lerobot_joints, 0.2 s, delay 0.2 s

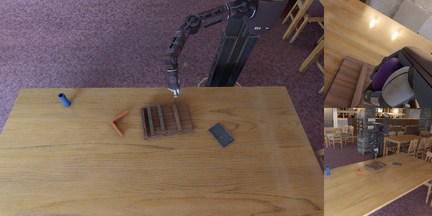R joints 58 77 -71 52 124 -48 -31, 473 -555 202, 3 25 -97, 99 -12 0, 19, tips 13 23 104, 19 52 104, 5 57 104, -9 36 47, -18 35 43. Torso joints 726. Base. Camera 1188 -701 1180, -52 4 -85, 5 100 2
{"j1.pos": 57.8, "j2.pos": 77.3, "j3.pos": -71.0, "j4.pos": 52.2, "j5.pos": 124.3, "j6.pos": -47.8, "j7.pos": -30.8, "grip.pos": 24, "thumb_x.pos": 13.3, "thumb_y.pos": 23.2, "thumb_z.pos": 104.3, "index_x.pos": 19.5, "index_y.pos": 52.2, "index_z.pos": 104.4, "middle_x.pos": 4.6, "middle_y.pos": 57.4, "middle_z.pos": 104.3, "ring_x.pos": -8.8, "ring_y.pos": 36.1, "ring_z.pos": 46.9, "little_x.pos": -18.1, "little_y.pos": 34.9, "little_z.pos": 42.6, "t1.pos": 726.4, "forward.pos": 0.0, "left.pos": 0.0, "turn_left.pos": 0.0}

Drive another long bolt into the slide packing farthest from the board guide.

{"j1.pos": 57.0, "j2.pos": 76.8, "j3.pos": -70.8, "j4.pos": 51.6, "j5.pos": 124.9, "j6.pos": -47.3, "j7.pos": -31.6, "grip.pos": 5, "thumb_x.pos": 13.2, "thumb_y.pos": 39.0, "thumb_z.pos": 99.3, "index_x.pos": 19.2, "index_y.pos": 50.5, "index_z.pos": 103.8, "middle_x.pos": 5.0, "middle_y.pos": 45.5, "middle_z.pos": 99.4, "ring_x.pos": -9.0, "ring_y.pos": 36.3, "ring_z.pos": 46.7, "little_x.pos": -17.8, "little_y.pos": 34.9, "little_z.pos": 42.6, "t1.pos": 726.5, "forward.pos": 0.0, "left.pos": 0.0, "turn_left.pos": 0.0}
